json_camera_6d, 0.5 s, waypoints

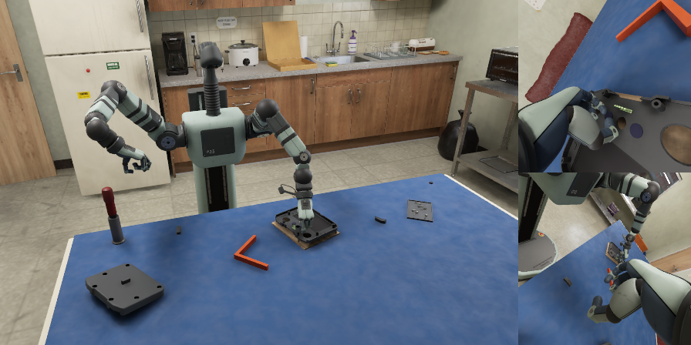R -423 2 1330, 3 90 44, 96 -14 22, 18, tips 14 18 90, 14 60 92, 6 36 62, -8 34 55. L 163 216 1426, 3 89 45, -6 -44 89, 3, tips 15 -28 90, 15 -50 91, 5 -37 55, -8 -36 48. Base. Camera 1615, -3 -90 -44
{"right": {"position": [-0.423, 0.002, 1.330], "rotation": [-0.263, -0.418, 0.870, 0.964, -0.143, 0.222], "gripper": 0.018, "thumb": [0.014, 0.018, 0.090], "index": [0.014, 0.060, 0.092], "middle": [0.006, 0.036, 0.062], "ring": [-0.008, 0.034, 0.055]}, "left": {"position": [0.163, 0.216, 1.426], "rotation": [-0.998, 0.051, -0.041, -0.060, -0.443, 0.894], "gripper": 0.003, "thumb": [0.015, -0.028, 0.090], "index": [0.015, -0.050, 0.091], "middle": [0.005, -0.037, 0.055], "ring": [-0.008, -0.036, 0.048]}, "base": [0.000, 0.000, 0.000]}

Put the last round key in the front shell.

{"right": {"position": [-0.423, 0.002, 1.330], "rotation": [-0.262, -0.418, 0.870, 0.964, -0.142, 0.223], "gripper": 0.018, "thumb": [0.014, 0.018, 0.090], "index": [0.013, 0.059, 0.092], "middle": [0.006, 0.037, 0.061], "ring": [-0.008, 0.034, 0.055]}, "left": {"position": [0.163, 0.218, 1.428], "rotation": [-0.998, 0.050, -0.041, -0.059, -0.443, 0.894], "gripper": 0.000, "thumb": [0.015, -0.031, 0.089], "index": [0.016, -0.046, 0.089], "middle": [0.005, -0.037, 0.055], "ring": [-0.008, -0.035, 0.049]}, "base": [0.000, 0.000, 0.000]}
